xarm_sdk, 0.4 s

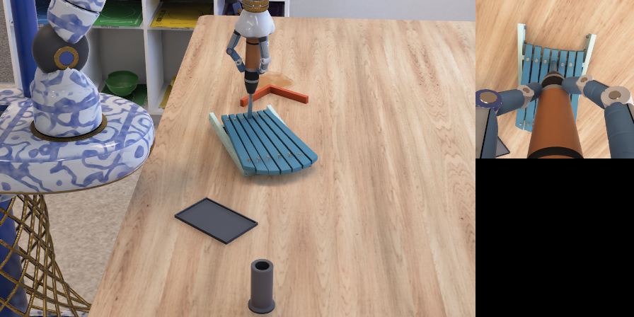R 432 277 189, -3 6 -100, 100 2 -3, 30, tips 0 -24 145, 24 4 145, -10 17 143. Base. Camera 531 -1468 903, -7 87 -48, 100 8 0
arm.set_servo_cartesian([432.1, 277.2, 188.6, -178.3, -3.6, 91.1])
arm.set_gripper_position(178)
arm.move_thumb(0.0, -24.4, 145.4)
arm.move_index(23.8, 4.1, 144.9)
arm.move_middle(-10.1, 17.3, 142.7)
base.move(0.0, 0.0, 0.0)

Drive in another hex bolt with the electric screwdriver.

arm.set_servo_cartesian([432.1, 276.7, 190.7, -178.0, -3.3, 91.2])
arm.set_gripper_position(87)
arm.move_thumb(-1.0, -3.6, 135.4)
arm.move_index(1.0, -8.1, 132.7)
arm.move_middle(8.6, 1.7, 128.0)
base.move(0.1, -0.1, 0.0)
